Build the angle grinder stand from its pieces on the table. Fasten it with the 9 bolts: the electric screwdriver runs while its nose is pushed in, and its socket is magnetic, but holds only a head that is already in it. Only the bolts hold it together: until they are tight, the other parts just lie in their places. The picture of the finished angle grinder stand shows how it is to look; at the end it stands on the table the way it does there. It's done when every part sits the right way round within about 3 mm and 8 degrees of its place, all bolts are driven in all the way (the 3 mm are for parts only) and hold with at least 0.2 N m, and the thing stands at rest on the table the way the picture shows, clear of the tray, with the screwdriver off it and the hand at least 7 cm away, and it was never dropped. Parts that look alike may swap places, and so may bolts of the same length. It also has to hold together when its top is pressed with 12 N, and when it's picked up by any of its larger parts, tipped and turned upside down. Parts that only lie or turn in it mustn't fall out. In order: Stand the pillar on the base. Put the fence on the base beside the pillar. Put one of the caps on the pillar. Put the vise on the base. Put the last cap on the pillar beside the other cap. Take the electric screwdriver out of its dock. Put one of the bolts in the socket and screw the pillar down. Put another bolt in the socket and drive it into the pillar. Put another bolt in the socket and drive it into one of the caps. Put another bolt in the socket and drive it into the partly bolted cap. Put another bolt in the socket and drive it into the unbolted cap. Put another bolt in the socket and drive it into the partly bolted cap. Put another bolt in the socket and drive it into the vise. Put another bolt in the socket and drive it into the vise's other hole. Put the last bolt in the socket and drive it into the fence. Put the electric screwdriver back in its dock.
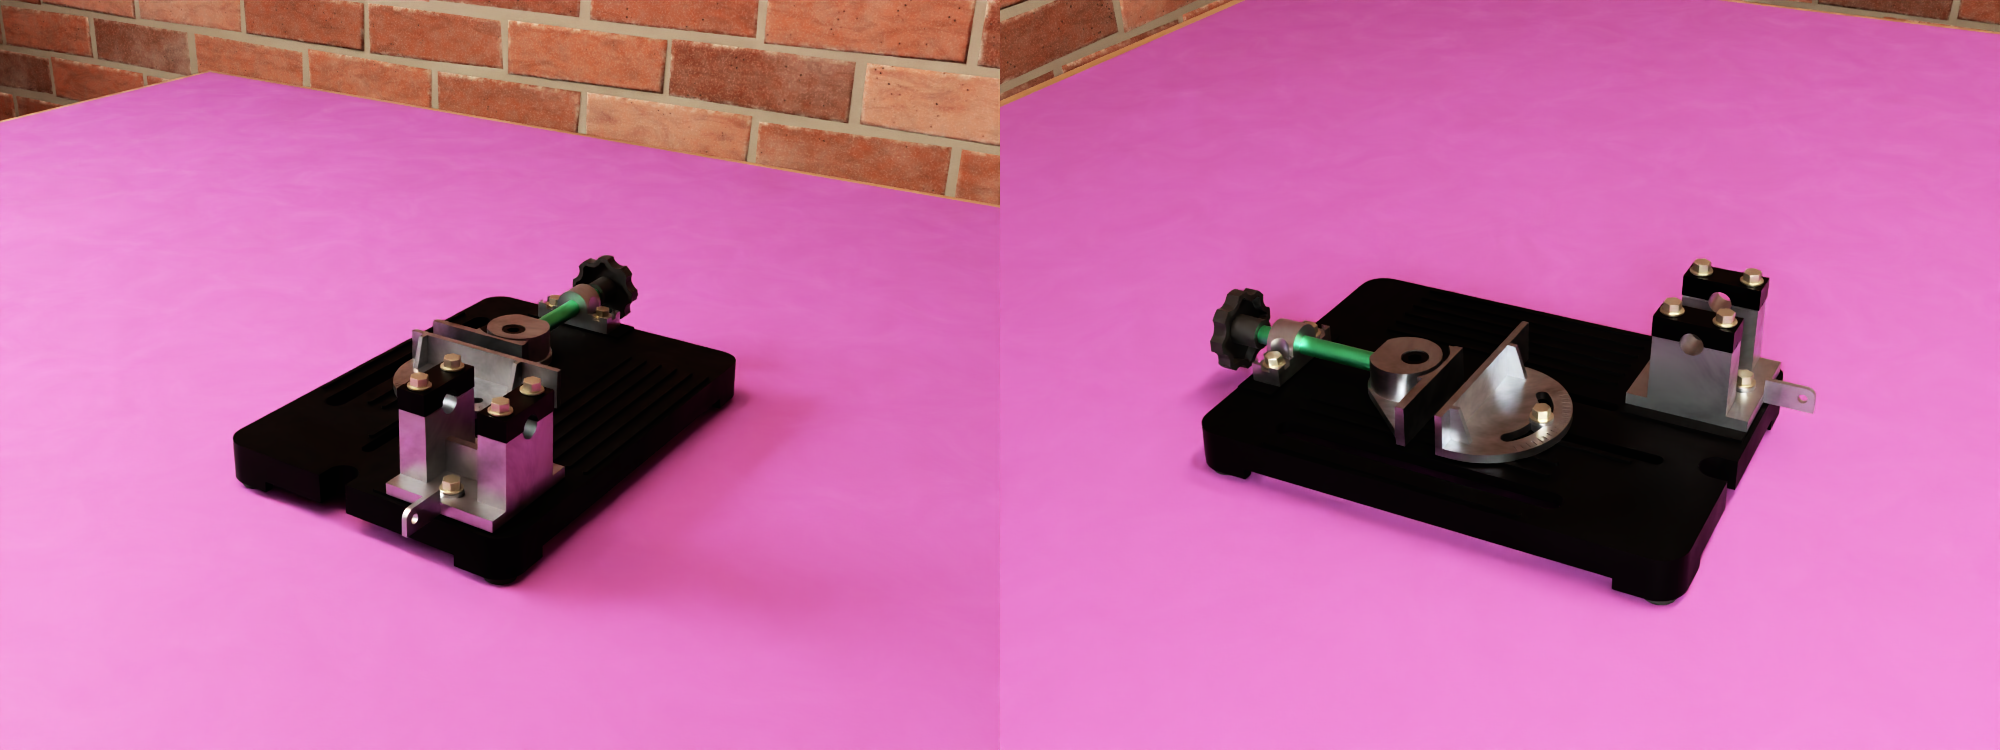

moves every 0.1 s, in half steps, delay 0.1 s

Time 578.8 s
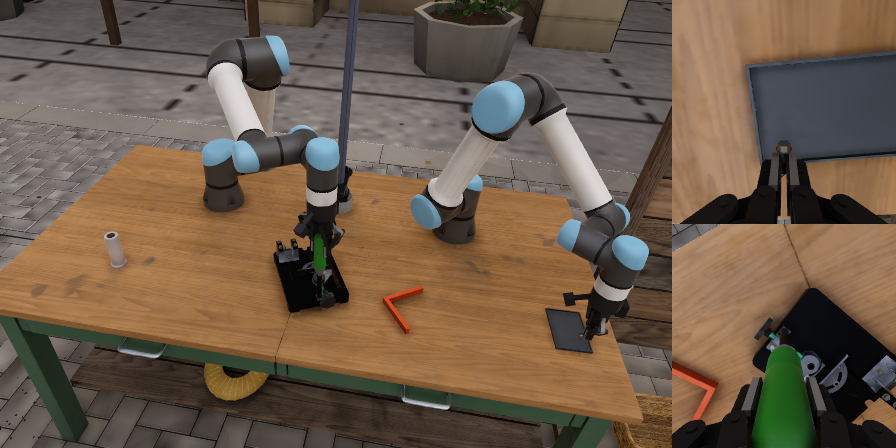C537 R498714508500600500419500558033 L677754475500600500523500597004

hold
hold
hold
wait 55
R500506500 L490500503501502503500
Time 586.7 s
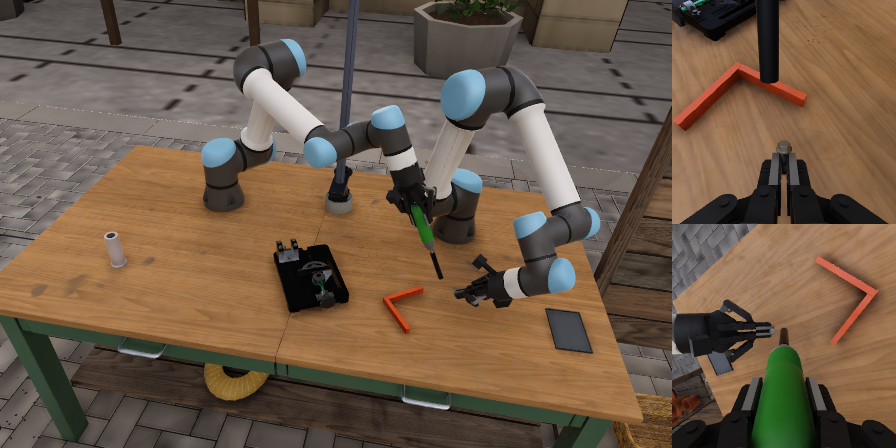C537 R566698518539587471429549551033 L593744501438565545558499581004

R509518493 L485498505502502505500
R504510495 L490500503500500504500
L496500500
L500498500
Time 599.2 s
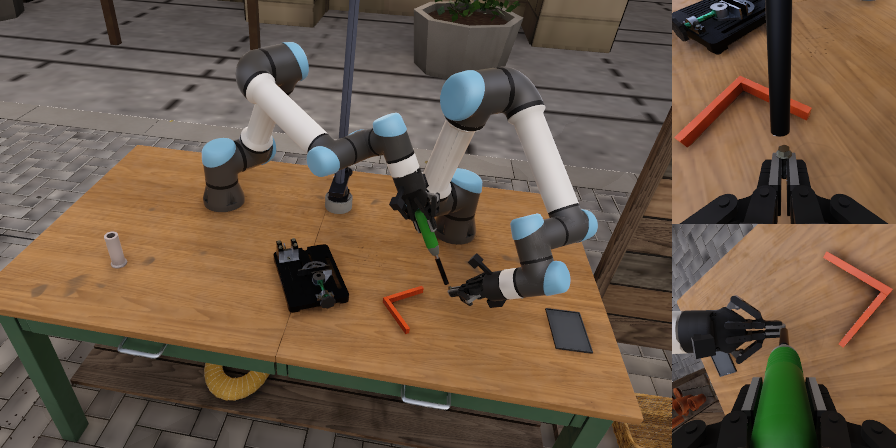C537 R568701517540587471430550550033 L591744501437562546558500581003

L492486503
L497490503
L499494502
L499494502
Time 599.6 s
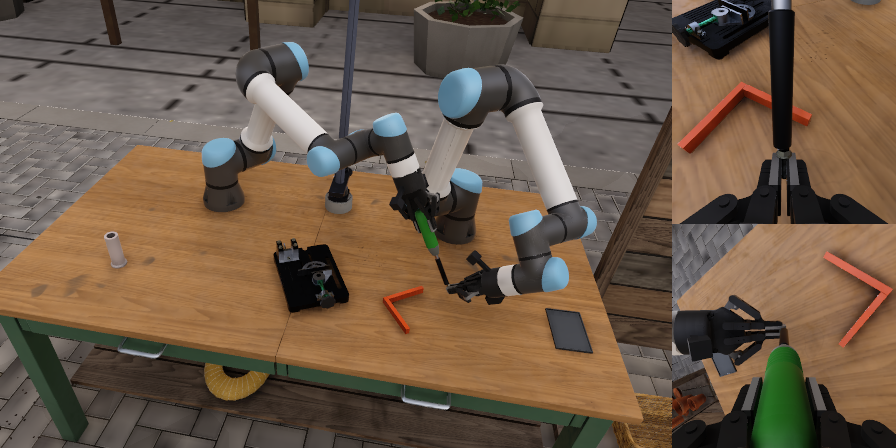C537 R568701517540587471430550550033 L589742502437562546558500581003

L497490503
L496488505
L494490504
L494490504
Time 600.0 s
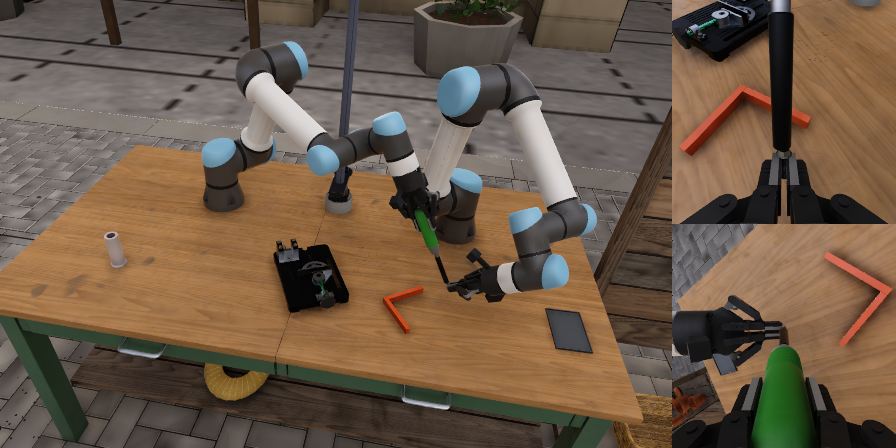C537 R568700518541586471430550550033 L589740502437563546558500581003

R500508500497492503500
R500508500491482505500 L497494503
R501508498488476508500
R503508499488476508500
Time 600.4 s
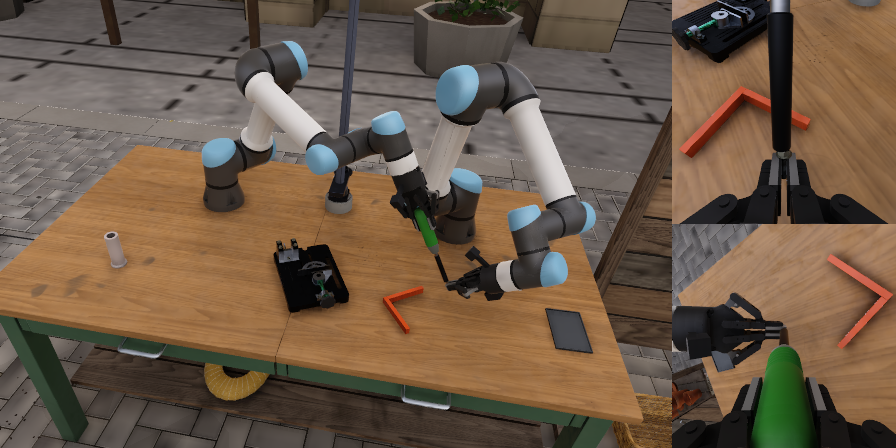C537 R567700518541586470424551542033 L589739503437563546559500581004

R503508499493486506500
hold
hold
hold
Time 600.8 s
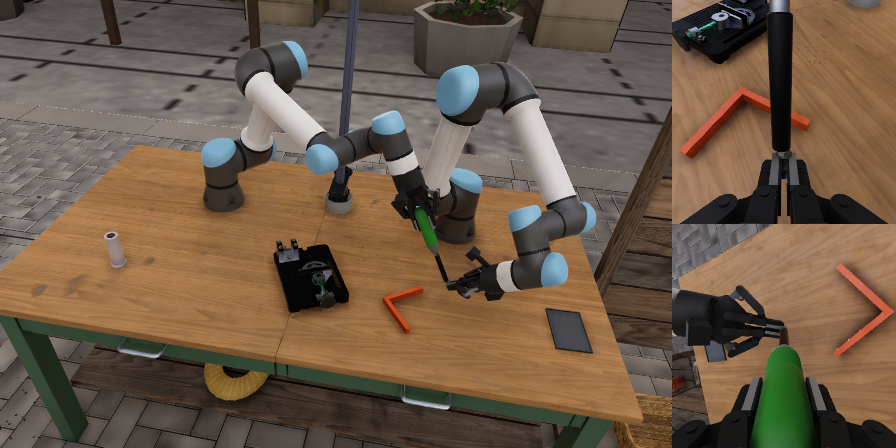C537 R567700518541586470419549533033 L589739503437563546558500581003

hold
hold
hold
hold
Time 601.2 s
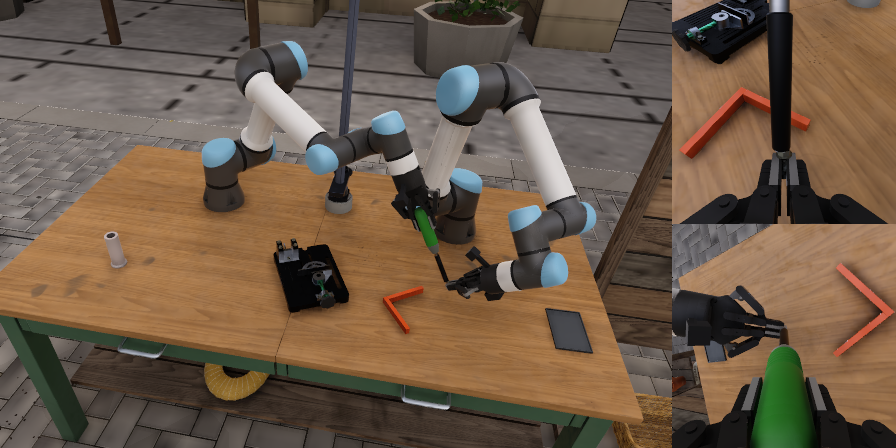C537 R567700518541586470419550533033 L589739503437563546559500581003

hold
hold
hold
hold
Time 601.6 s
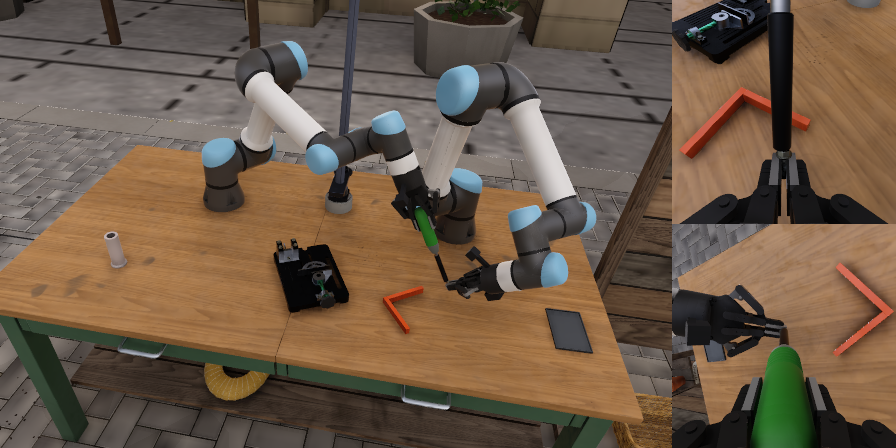C537 R567700518541586470419549533033 L589739503437563546558500581003

hold
hold
hold
hold
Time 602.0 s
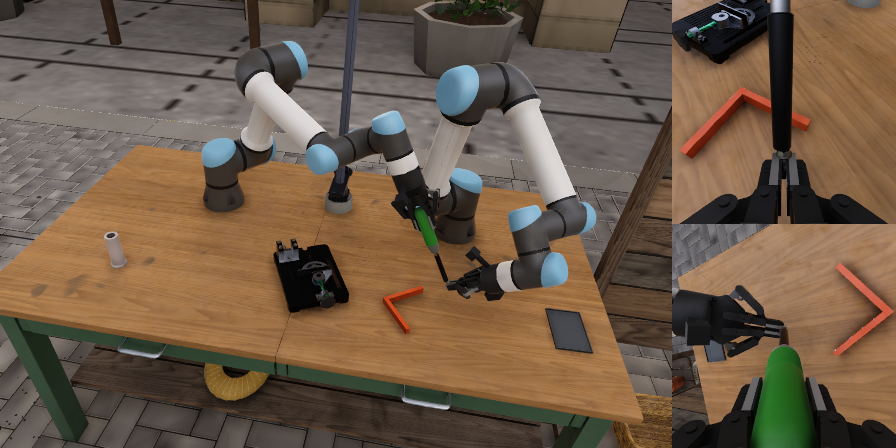C537 R567700518541587471419549533033 L589739503437563546558500581003

hold
hold
hold
hold
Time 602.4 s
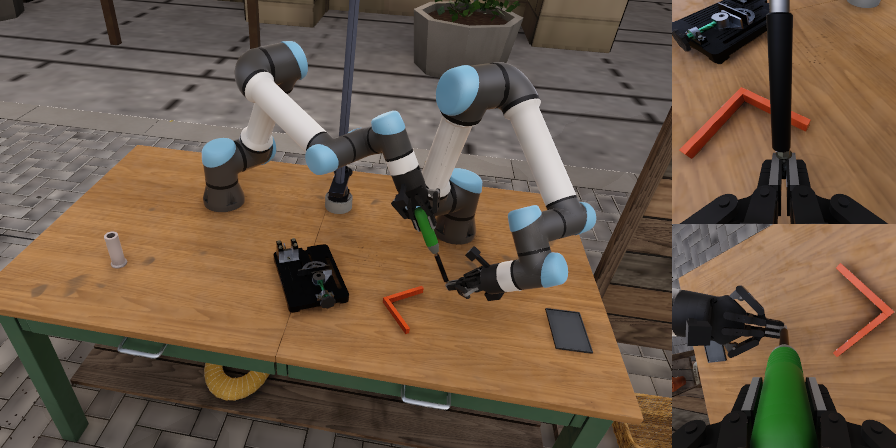C537 R567700518541586471419549533033 L589739503437563546558500581003

hold
hold
hold
hold
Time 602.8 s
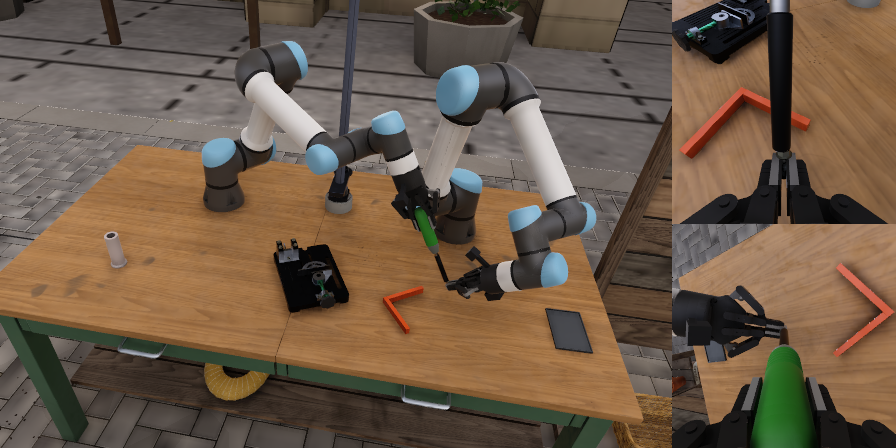C537 R567700518541586470420550533033 L589739503437563546559500581003

hold
hold
hold
hold
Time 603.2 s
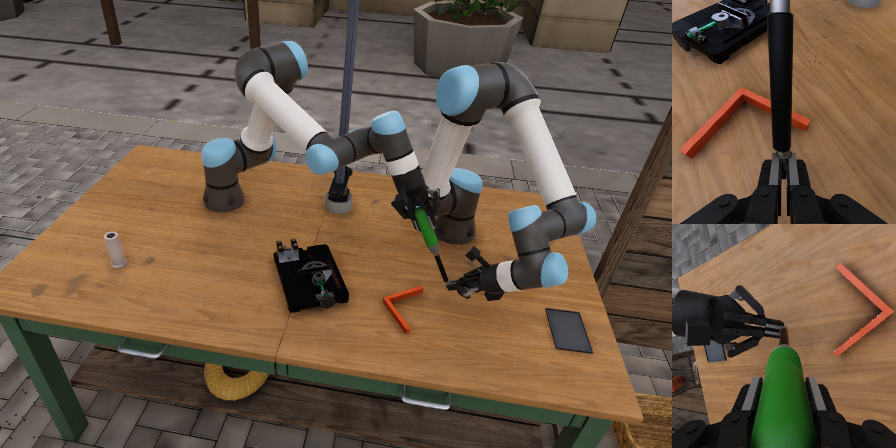C537 R567700518541586470419550533033 L589739503437563546558500581003

hold
hold
hold
L500498500
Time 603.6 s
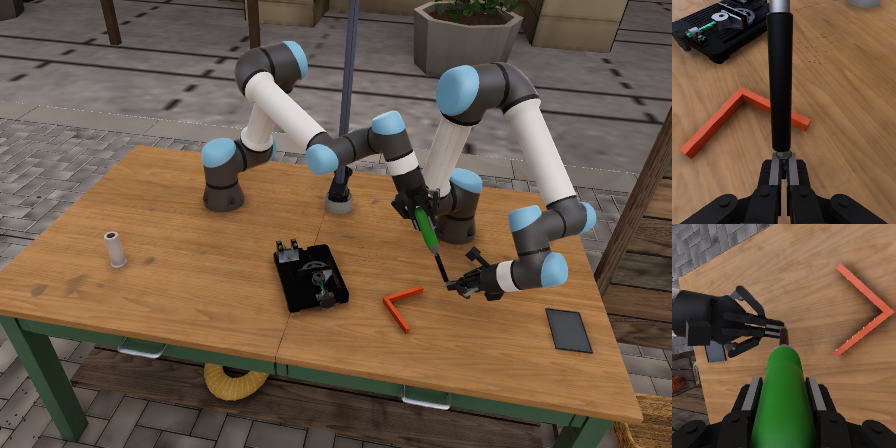C537 R567700518541586471419549533033 L589739503437563546558500581003

L503504499
R503508499503506499500 L503508499
R503508499509516495500 L503510497
R503504499512522492500 L506510496
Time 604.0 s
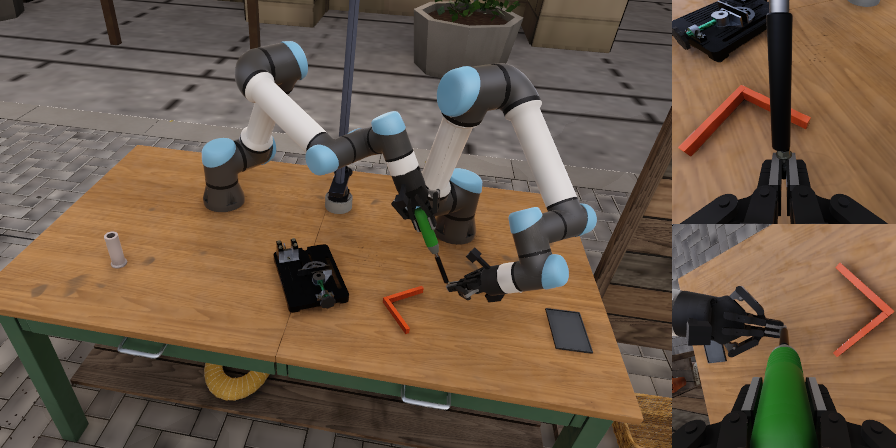C537 R567700518541586470421550536033 L589741502437562546558500581003

R500500500512524492500 L506512496
R500496500507518494500 L503510497
hold
hold
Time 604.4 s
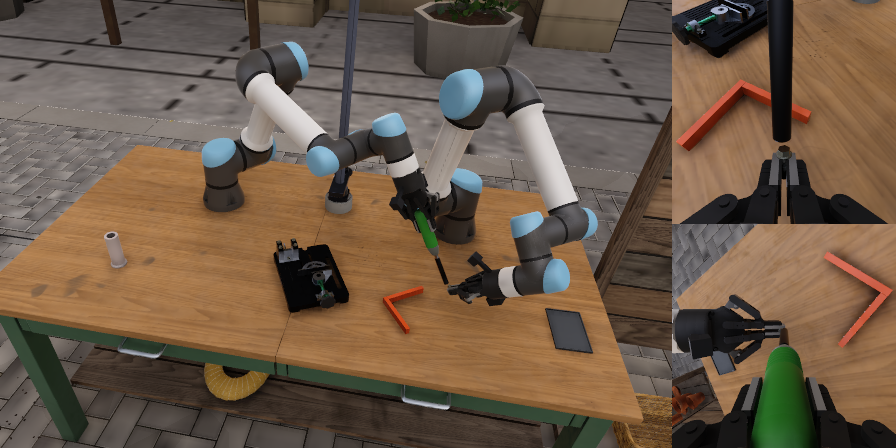C537 R568701517541586470430550551033 L590743501437562546558500581003

hold
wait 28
L499498502
L495494502
L493492501
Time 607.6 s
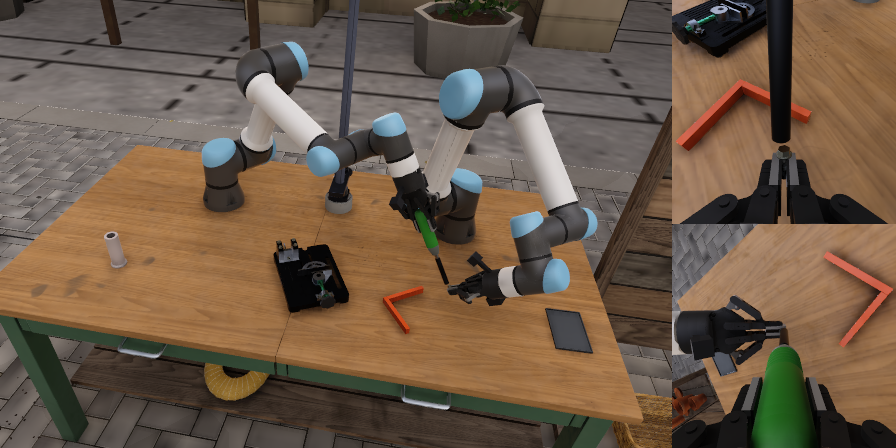C537 R568701517541586470430550550033 L590742502437562546558500581003

L495490502
L497490503
L497492503
L494490504
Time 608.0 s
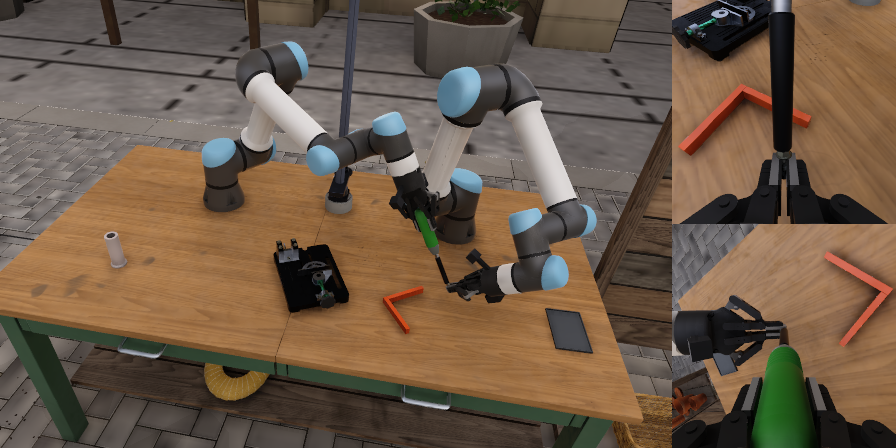C537 R568700518541586470430550550033 L589741502437563546558500581003

L494490504
R501504498499496502500 L494490504
R501508498494488504500
R500508500491480507500
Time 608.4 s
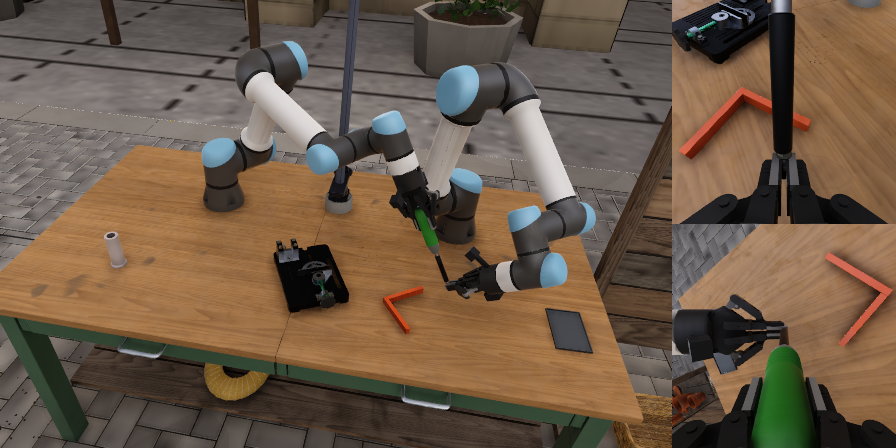C537 R567699518541586471427550546033 L588739503437563546559500581003

R502510501488478508500
R503510499491480507500 L499496502
R501510498494488504500
hold
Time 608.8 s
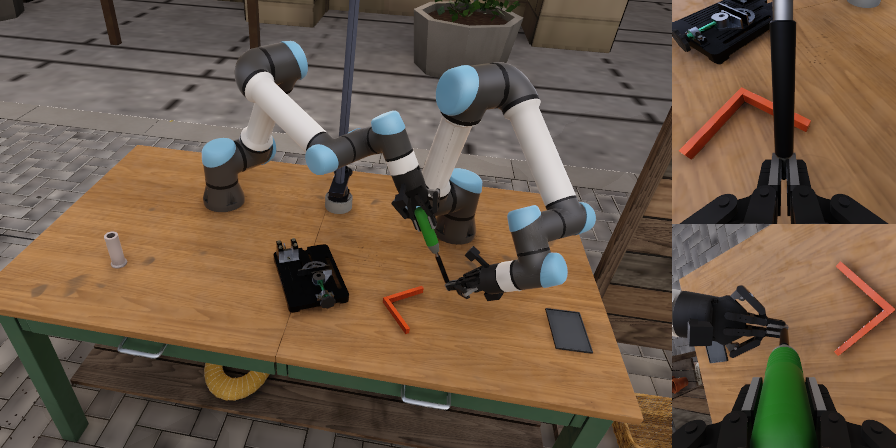C537 R567700518542586470420550532033 L588739503437563546558500581003

R501506498
hold
hold
hold
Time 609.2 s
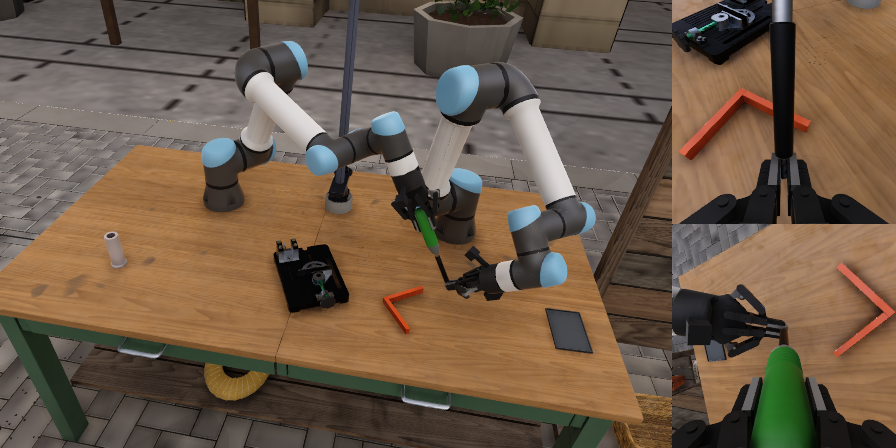C537 R567700518542586470419550532033 L588739503437563546559499581005

hold
hold
hold
hold
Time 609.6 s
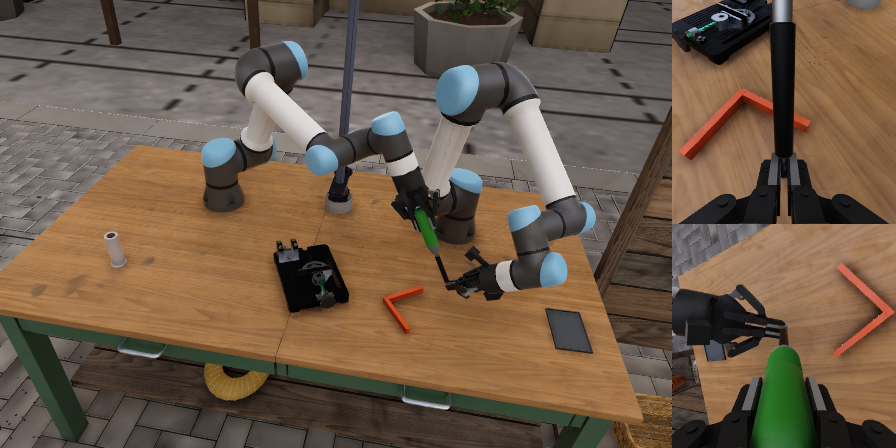C537 R567700518541586471419550532033 L588739503437563546558499581005

hold
hold
hold
hold
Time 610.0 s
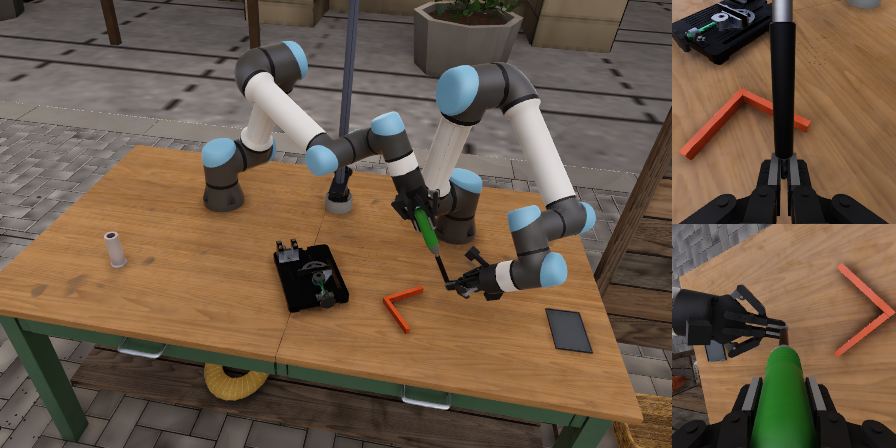C537 R567700518541586471419550532033 L588739503437563546559499581005

hold
hold
hold
hold
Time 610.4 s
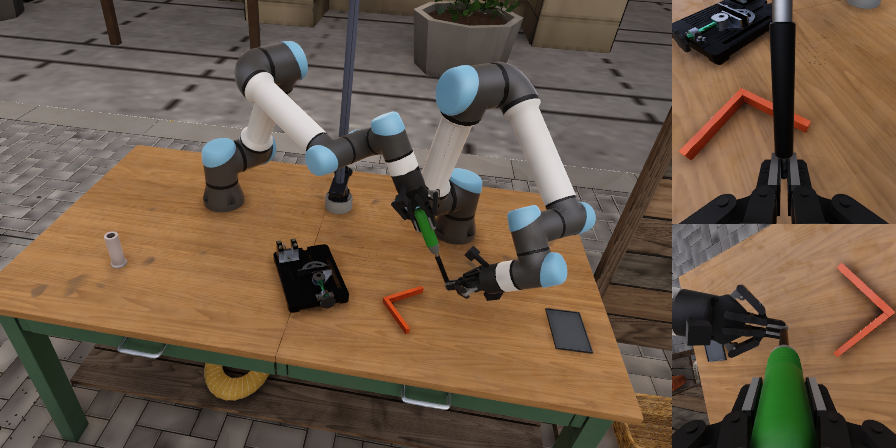C537 R567700518541586471419550532033 L588739503437563546558499581004

hold
hold
hold
hold
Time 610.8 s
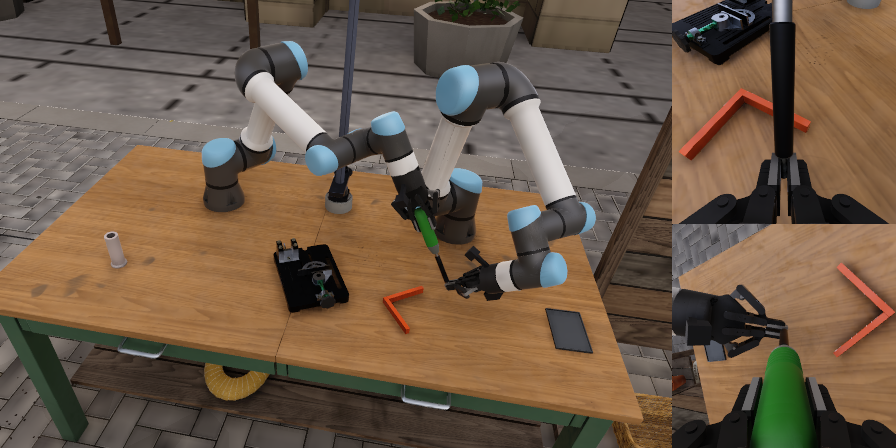C537 R567700518541586471419550532033 L588739503437563546559499581005

hold
hold
hold
hold
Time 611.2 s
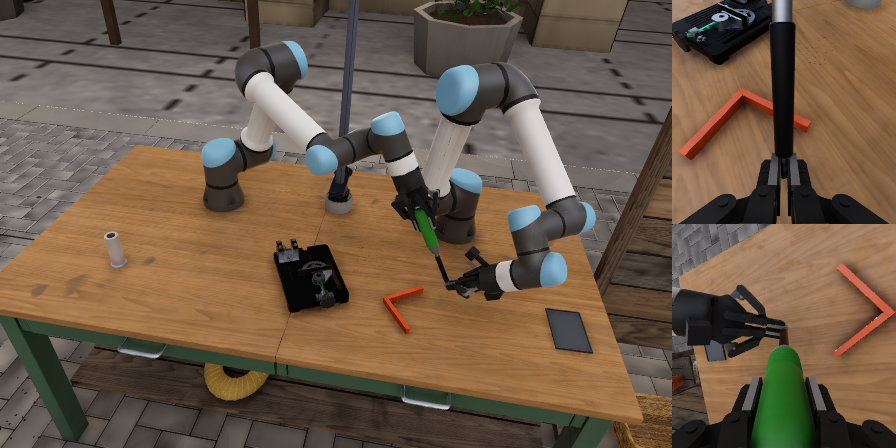C537 R567700518541586471419550532033 L588739503437563546558499581005

hold
hold
hold
hold
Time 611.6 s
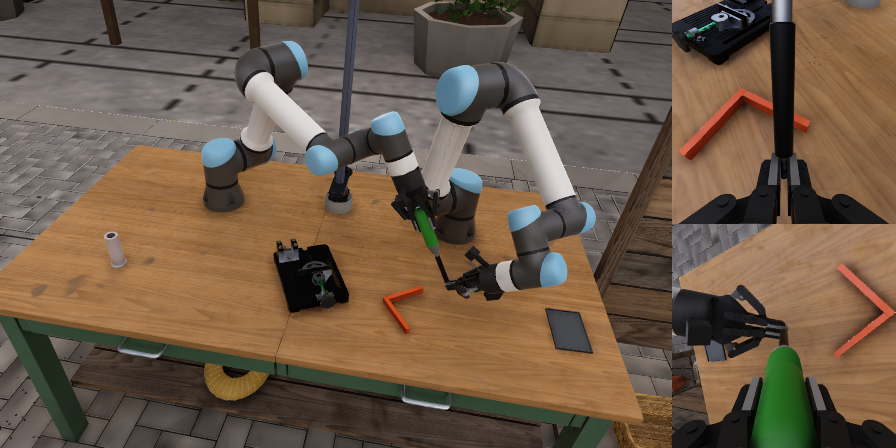C537 R567700518541586470419550532033 L588739503437563546559499581004

hold
hold
hold
hold
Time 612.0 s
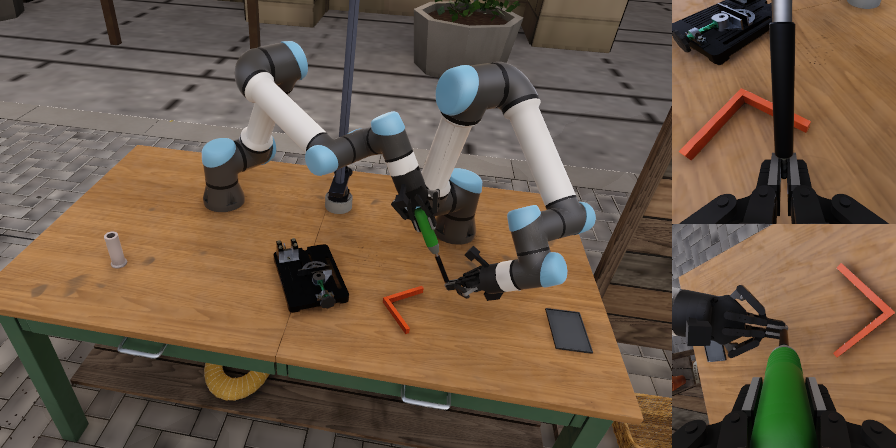C537 R567700518541586470419550532033 L588739503437563546558499581004

hold
hold
hold
hold
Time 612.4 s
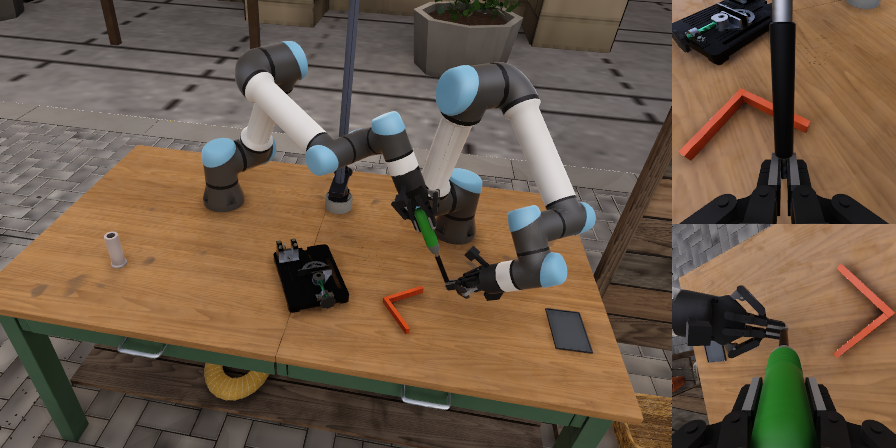C537 R567700518542586470420550532033 L588739503437563546559499581004

hold
hold
hold
hold
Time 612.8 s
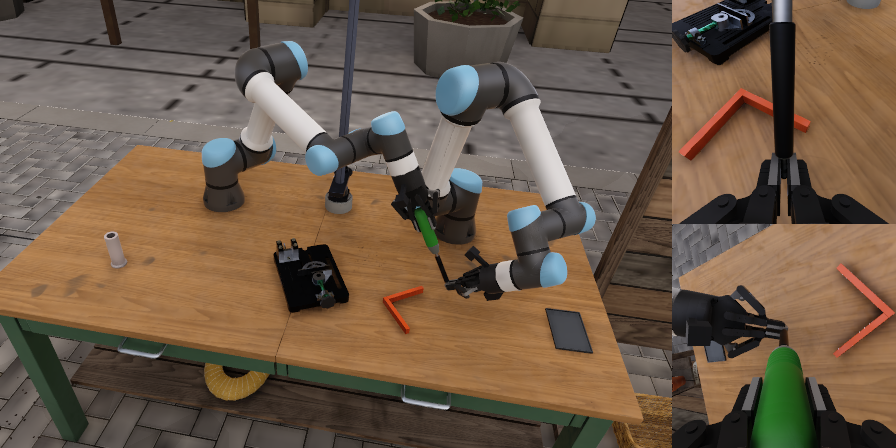C537 R567700518541586470419550532033 L588739503437563546559499581005

hold
hold
hold
hold
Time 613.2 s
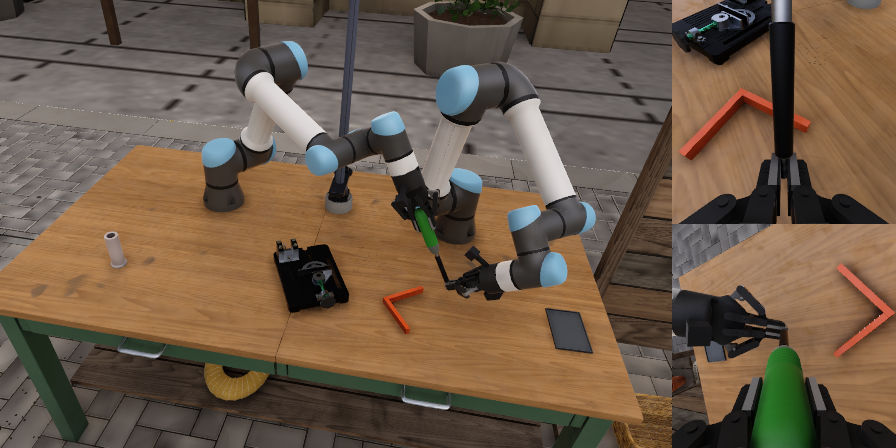C537 R567700518541586470419550532033 L588739503437563546558500581004

hold
hold
hold
hold
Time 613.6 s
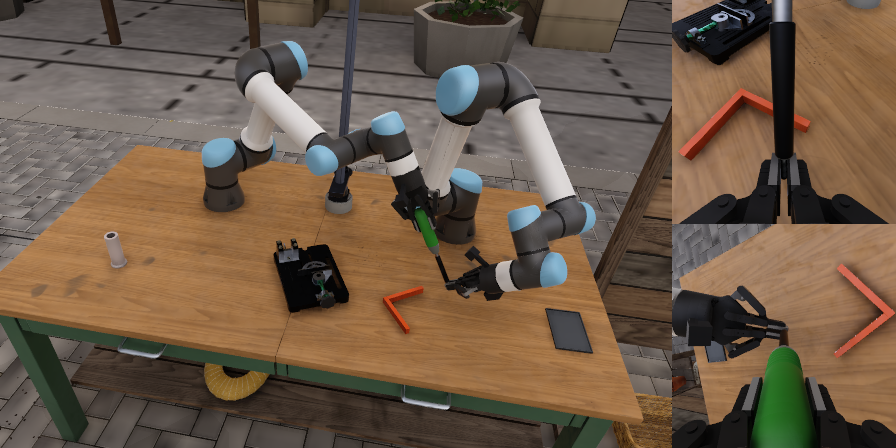C537 R567700518541586470419550532032 L588739503437563546559499581005

hold
hold
hold
hold
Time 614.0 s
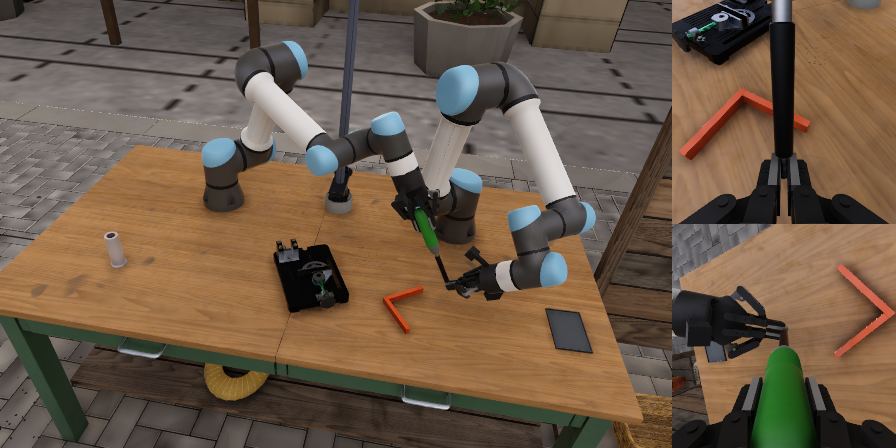C537 R567700518541586470419550532032 L588739503437563546558499581004

hold
hold
hold
hold
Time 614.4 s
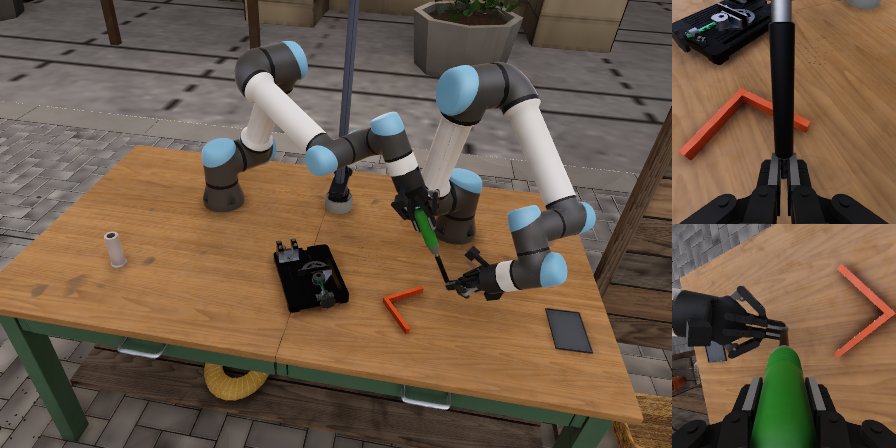C537 R567700518541586470420550532032 L588739503437563546558499581005

L497498501499500502514
L497498501499500502511
hold
R503502499500500500500
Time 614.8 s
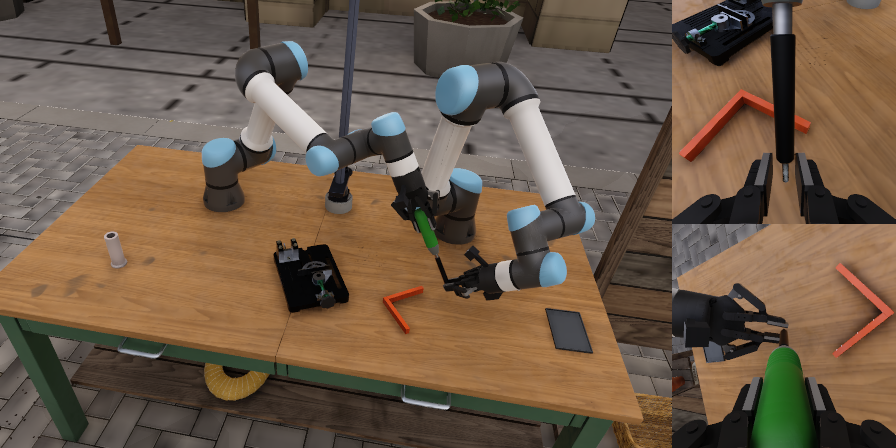C537 R567701517541586470419549533032 L588739503437563546559500581017

hold
hold
R498496499
R496492500 L503498499
R494486504 L506494496
